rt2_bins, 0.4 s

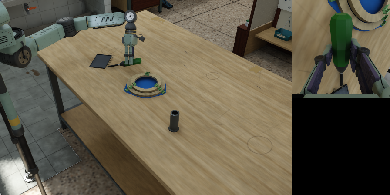R 785 -145 57, -32 -36 -87, -78 -43 46, 33. Base. Camera -43 -1311 927, 49 61 -62, 78 -63 0

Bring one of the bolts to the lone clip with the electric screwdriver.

0 125 131 128 128 128 128 213 128 128 128
